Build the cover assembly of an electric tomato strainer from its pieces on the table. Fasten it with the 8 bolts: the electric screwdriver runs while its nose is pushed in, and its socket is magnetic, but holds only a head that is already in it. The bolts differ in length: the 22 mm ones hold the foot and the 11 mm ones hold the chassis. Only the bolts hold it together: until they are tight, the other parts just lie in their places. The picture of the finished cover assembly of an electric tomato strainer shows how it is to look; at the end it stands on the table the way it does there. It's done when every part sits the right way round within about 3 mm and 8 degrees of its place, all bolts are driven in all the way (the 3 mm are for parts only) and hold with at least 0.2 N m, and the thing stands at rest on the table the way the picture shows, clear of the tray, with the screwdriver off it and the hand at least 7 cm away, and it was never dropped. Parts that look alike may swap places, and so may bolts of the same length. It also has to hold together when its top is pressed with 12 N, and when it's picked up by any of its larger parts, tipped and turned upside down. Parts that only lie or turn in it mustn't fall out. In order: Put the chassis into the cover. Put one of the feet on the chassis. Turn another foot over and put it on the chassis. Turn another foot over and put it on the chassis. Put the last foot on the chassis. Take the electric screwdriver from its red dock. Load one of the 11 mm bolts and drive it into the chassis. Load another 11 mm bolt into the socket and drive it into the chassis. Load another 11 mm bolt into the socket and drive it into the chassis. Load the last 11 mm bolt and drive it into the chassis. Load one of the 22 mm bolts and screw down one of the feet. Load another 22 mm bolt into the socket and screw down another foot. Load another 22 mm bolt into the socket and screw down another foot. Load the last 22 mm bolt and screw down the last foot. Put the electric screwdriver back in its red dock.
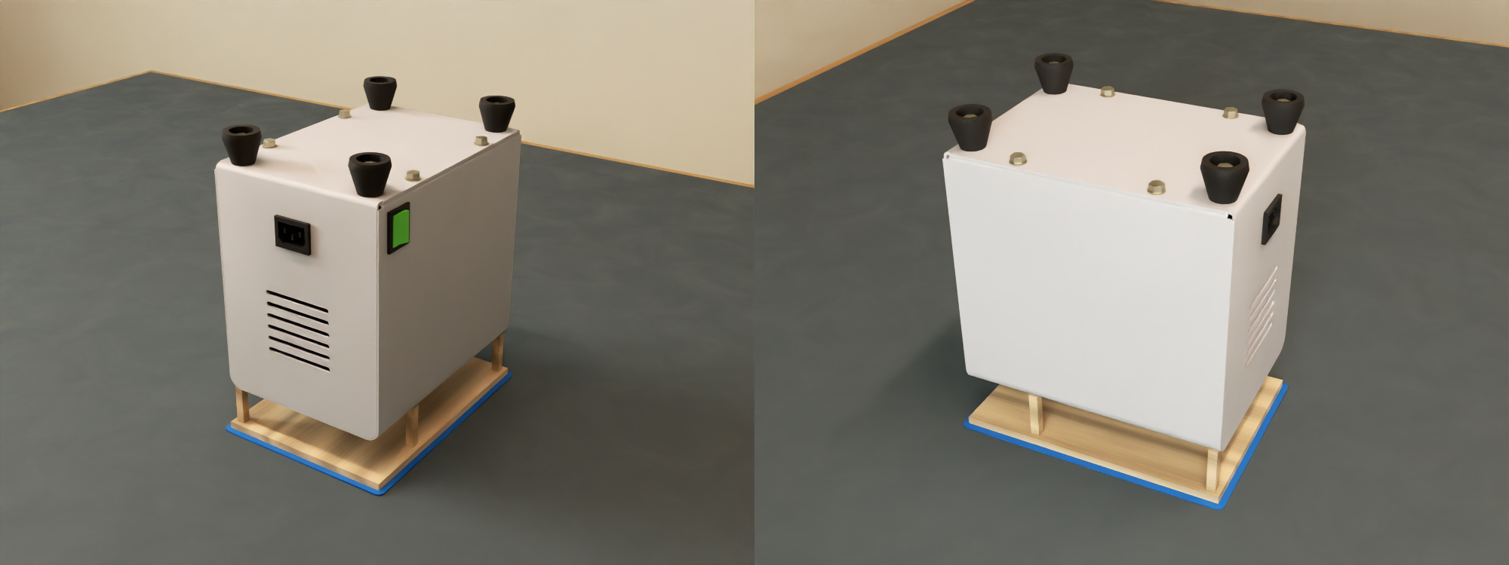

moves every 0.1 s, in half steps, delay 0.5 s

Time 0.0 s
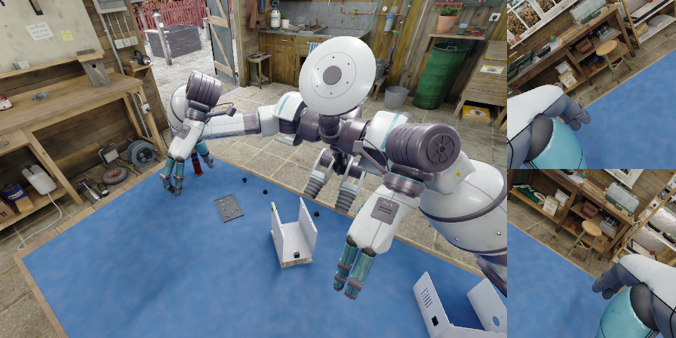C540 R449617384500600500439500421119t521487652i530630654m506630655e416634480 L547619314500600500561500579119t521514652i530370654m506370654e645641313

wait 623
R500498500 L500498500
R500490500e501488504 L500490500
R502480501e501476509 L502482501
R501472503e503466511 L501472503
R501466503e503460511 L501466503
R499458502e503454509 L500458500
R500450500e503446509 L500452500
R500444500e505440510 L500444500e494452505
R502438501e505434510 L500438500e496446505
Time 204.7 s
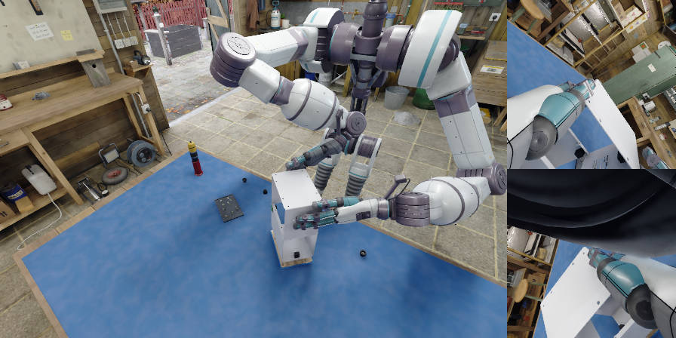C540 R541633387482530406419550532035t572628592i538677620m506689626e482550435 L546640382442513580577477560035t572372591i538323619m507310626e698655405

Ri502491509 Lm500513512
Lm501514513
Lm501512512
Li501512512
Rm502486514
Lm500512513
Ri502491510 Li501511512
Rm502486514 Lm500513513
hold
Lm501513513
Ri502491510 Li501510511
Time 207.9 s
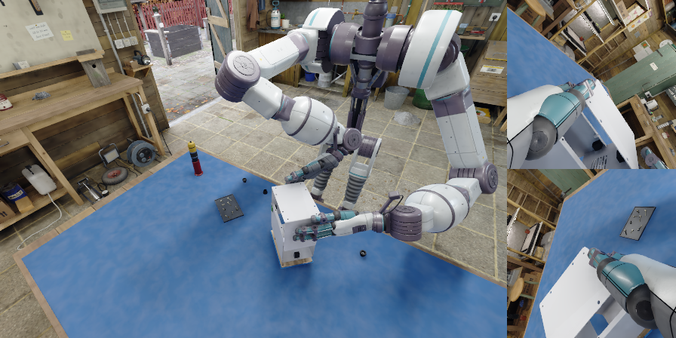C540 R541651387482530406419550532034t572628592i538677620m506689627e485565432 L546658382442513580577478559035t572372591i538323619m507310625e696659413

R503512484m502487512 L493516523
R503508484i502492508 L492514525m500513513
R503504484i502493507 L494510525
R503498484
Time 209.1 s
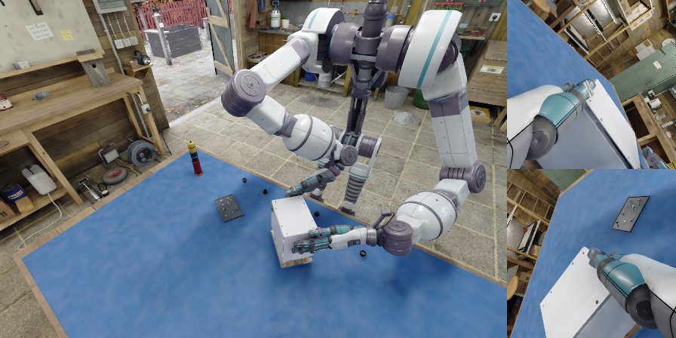C540 R542665387482530406419549532034t572628592i538677620m507689626e488574431 L546672382442513580577478560035t572372591i538322619m507310626e694663417

hold
hold
hold
Li499512512
hold
hold
hold
Ri500492508
hold
hold
Li499513512
hold
hold
hold
Ri500492509
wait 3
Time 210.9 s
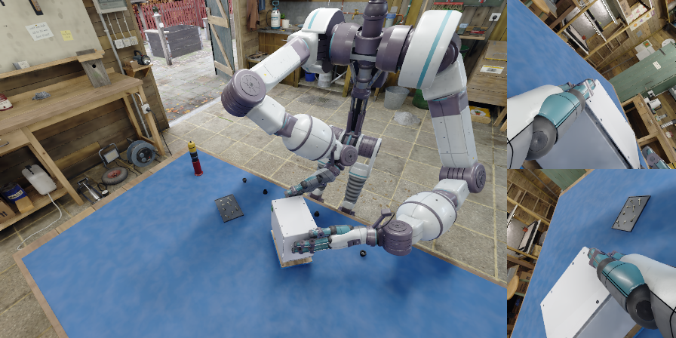C540 R542665387482530406419549531035t572628592i538677619m506689626e488574431 L546672381442513580577478560035t572372591i538323619m506310626e693663417

Rm502489512
Li498512512
hold
Rm502489511
Rm502490511 Lm500513512
hold
Rm502490510 Li499512513
Rm502488512 Lm500513513
hold
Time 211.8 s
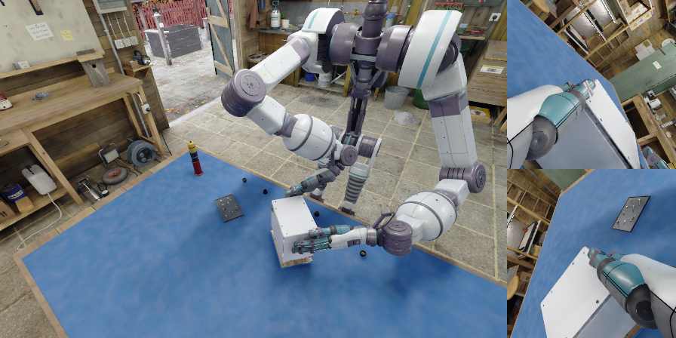C540 R542665387482530406419549532035t572628592i538677619m506690626e488574431 L546672382442513580577478560035t572372591i537323619m506310626e693663417

Rm502490510 Li499512512
Li499511511
hold
Li499512511
hold
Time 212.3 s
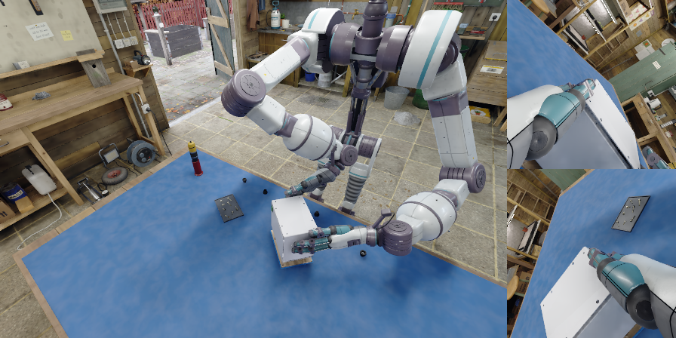C540 R542665387482530406419549532035t572628592i538677619m506690626e488574431 L546672382442513580577478560035t572372591i537322619m506311626e693663417

R500498485 L492504527504518499500
R500498487 L491504529i500512512
R499498489 L492504531m501513513
R501498490 L492502531
R501498490 L492502531
R499498489m502491509 L492504531t500500501
R499498491492490500500 L492504531i499513513
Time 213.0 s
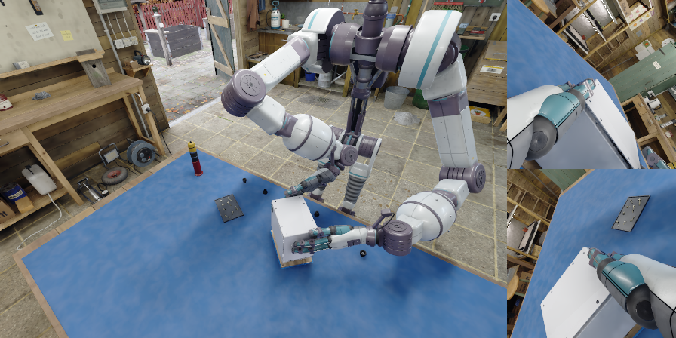C540 R542665387482530406419549531035t572628592i537677619m506689626e488574431 L546672382442513580577478560035t572372591i537323619m506311626e693663417

R500498487i501492508 Lm501513514
R500500485i502492508 L494502525t501501500i501513514
R500502485 L495504524t499500500m503514514
R502504482i502492507 L495506522i502514514m503513513
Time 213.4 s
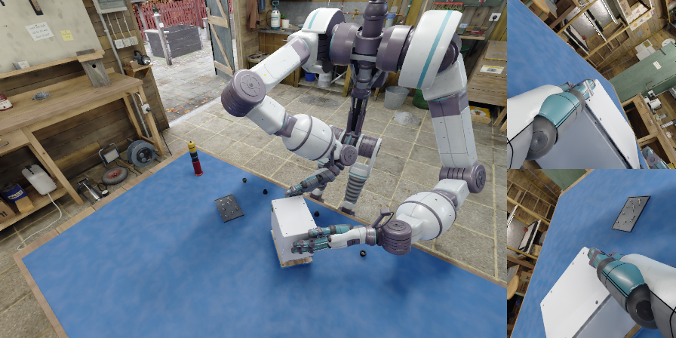C540 R542666387482530406418549531035t572628592i537678619m506690626e487575431 L546672382442513580577478560035t572372591i537322619m506310625e693663418

R502504482 L495508522i503513513
R502506482 L495510524m503513513
Ri501491509 L494510525i502513512
hold
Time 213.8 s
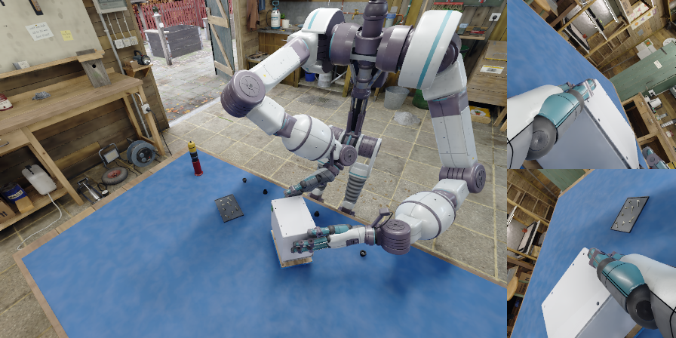C540 R541666388481530407419549532035t572628592i537677620m506689626e488575431 L546673383442512580577477559036t573372592i536322619m505310625e693663417

Li500513512
Ri501491510 Lt499499500
Li499512512m500513512
hold
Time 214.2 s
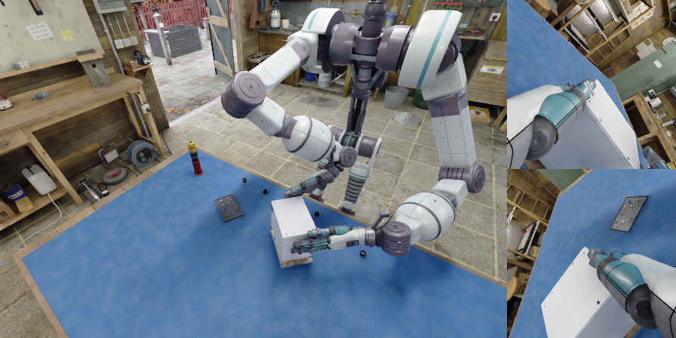C540 R541667387481530407419549532035t572628592i538677619m506690625e488576431 L546674382442513580577478559035t572372592i538323620m507311626e693663418

Ri501491510 Lt499500500m499512512
Ri501492509 Lt501500500i498512512
Lt500500501
R501500484
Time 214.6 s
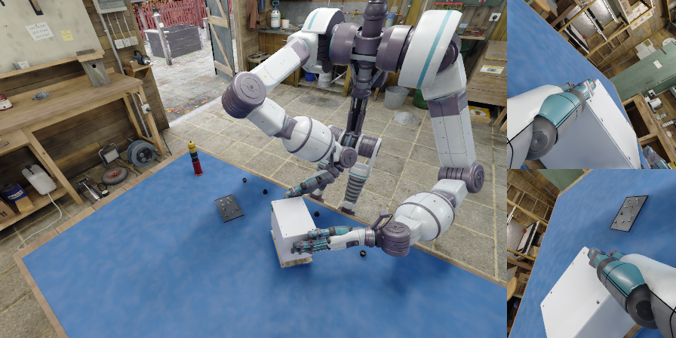C540 R541667387481531407419549532035t572628592i538677619m506690626e488576431 L546675382442513580577478560035t573372592i539323620m508311626e693663418

Lt499500500m499513513
hold
hold
Ri500491510 Li498513513
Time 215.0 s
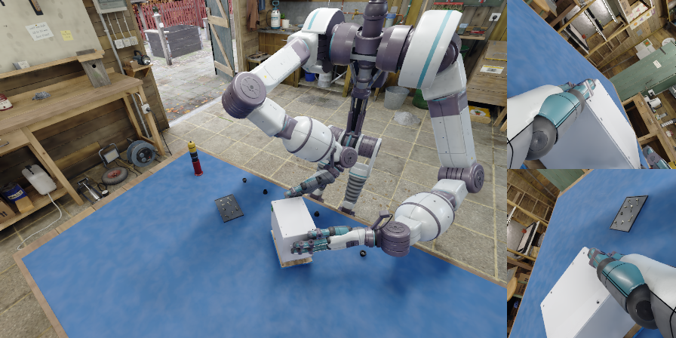C540 R541667387481531407419549533035t572628592i538678619m506690626e488576431 L546674382442513580577478559035t574372591i538323619m507310626e693663418

Lt499499500
Lt500499500
Ri500492509
Ri500492508 Lt500501500
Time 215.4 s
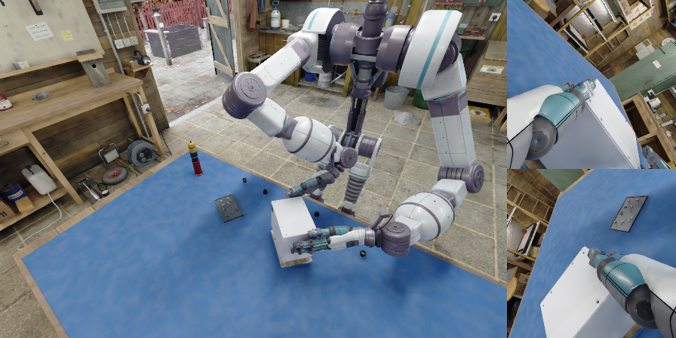C540 R541668387481531407419548533035t572628592i538678619m507690626e488576431 L546674382442513580578478559035t572372592i538323619m507310626e693663418

Ri500493508 Lt498499501
hold
Ri500492509 Lt496498501
Ri500490509m501490510 Lt499499500
Ri500490510 Lt501500500
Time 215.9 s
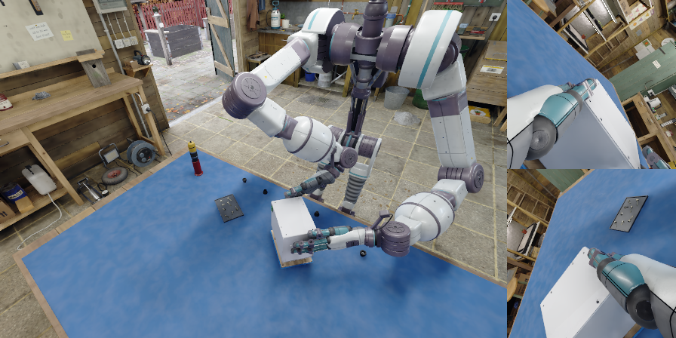C540 R541668387481531407419548533035t572628592i538678619m507690626e488576431 L546674382442513580578479559036t575373591i538323619m506310626e693663418

Ri500491509
Rm501491510 Lt498499500
hold
Lt495498500
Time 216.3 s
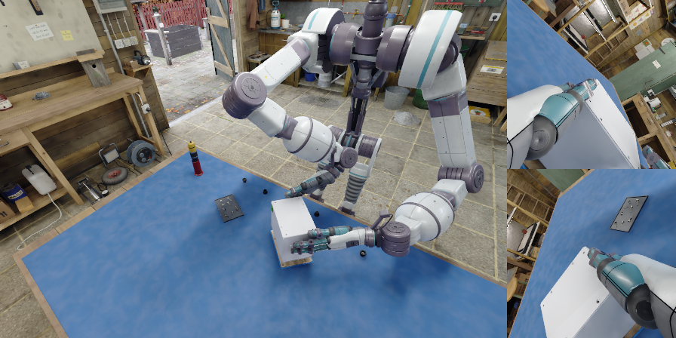C540 R541668387481531407419548533035t572628592i538678619m507690625e488576431 L546674382442513580578479559036t574373592i537323619m506310626e693663418

Ri500491509 Lt497499500
Lt499500500
hold
Li499513514
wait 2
